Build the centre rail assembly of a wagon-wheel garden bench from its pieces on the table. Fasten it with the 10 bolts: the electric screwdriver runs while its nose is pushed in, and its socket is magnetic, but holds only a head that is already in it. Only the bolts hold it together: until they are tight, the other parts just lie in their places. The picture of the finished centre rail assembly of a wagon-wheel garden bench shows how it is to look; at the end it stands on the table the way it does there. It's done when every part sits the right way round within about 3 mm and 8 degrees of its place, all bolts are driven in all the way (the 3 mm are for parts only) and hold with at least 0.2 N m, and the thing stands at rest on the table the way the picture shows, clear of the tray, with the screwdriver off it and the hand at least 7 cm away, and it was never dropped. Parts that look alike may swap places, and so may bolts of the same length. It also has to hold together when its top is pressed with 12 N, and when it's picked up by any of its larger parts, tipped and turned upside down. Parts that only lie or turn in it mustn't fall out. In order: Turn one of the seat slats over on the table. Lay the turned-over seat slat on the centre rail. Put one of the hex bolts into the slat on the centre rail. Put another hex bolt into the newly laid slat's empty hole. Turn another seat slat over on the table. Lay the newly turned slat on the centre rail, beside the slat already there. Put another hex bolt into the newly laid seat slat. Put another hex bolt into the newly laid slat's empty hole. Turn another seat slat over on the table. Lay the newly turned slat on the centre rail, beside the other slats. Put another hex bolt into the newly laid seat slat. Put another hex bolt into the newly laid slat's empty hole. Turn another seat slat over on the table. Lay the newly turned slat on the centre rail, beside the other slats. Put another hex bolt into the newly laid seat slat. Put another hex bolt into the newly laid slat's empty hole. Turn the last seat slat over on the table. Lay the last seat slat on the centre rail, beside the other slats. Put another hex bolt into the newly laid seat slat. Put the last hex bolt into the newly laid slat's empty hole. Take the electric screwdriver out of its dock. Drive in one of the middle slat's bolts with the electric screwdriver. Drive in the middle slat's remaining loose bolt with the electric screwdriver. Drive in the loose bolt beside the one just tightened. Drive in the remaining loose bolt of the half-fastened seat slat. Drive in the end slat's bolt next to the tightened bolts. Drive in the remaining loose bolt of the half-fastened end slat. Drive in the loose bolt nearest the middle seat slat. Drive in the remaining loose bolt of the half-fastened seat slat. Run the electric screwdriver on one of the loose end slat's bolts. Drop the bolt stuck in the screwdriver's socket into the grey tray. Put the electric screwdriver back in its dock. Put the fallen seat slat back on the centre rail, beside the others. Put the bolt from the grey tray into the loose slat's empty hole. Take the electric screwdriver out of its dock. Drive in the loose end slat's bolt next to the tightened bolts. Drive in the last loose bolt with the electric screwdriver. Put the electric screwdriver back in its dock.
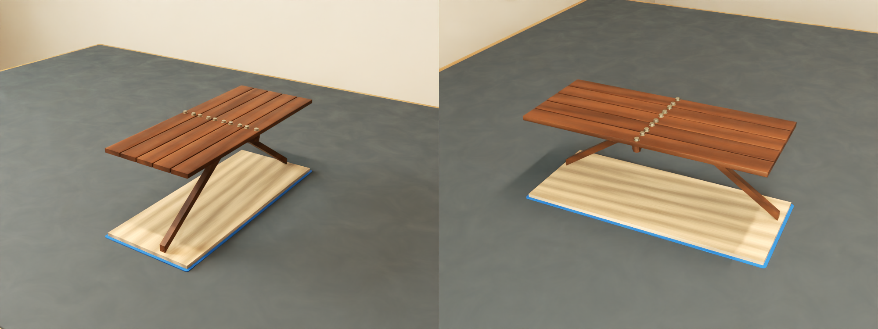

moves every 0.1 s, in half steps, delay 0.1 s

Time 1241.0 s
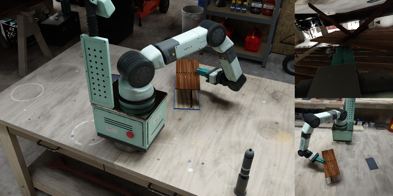C535 R563715616430514570429499429006e563637561

hold
R498502500
R498502502
R498504502
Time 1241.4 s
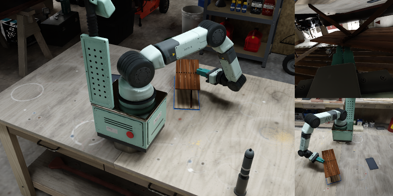C535 R563716616430514570429499429006e564638561

R500500500
R498500500
hold
hold
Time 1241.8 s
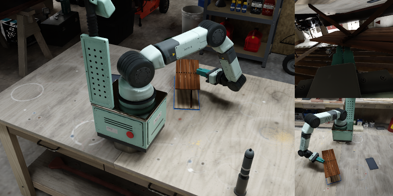C535 R563716616430514570429499429006e564638561

hold
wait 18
R498500500
R498498500
hold
